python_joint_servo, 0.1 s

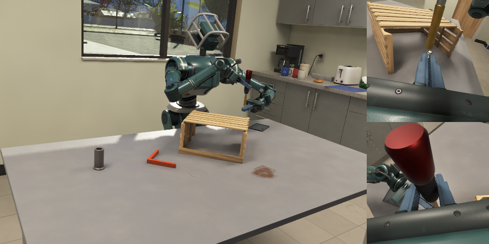R joints 70 32 -51 120 -119 68 27, 478 8 300, 54 68 -49, 78 -62 0, 29. L joints 57 47 -70 104 -45 30 -70, 467 10 163, 14 -97 -18, -99 -14 0, 2. Torso joints 305. Base. Camera 1801 -1319 589, -79 54 -28, 54 84 8
right.servo_j([1.225, 0.562, -0.884, 2.096, -2.081, 1.191, 0.472])
right.gripper.move(0.029)
left.servo_j([1.000, 0.816, -1.220, 1.820, -0.779, 0.527, -1.219])
left.gripper.move(0.002)
torso.move(0.305)
base.move(0.000, 0.000, 0.000)

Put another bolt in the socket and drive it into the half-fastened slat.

right.servo_j([1.226, 0.563, -0.884, 2.098, -2.080, 1.192, 0.473])
right.gripper.move(0.000)
left.servo_j([1.011, 0.816, -1.221, 1.820, -0.780, 0.529, -1.208])
left.gripper.move(0.000)
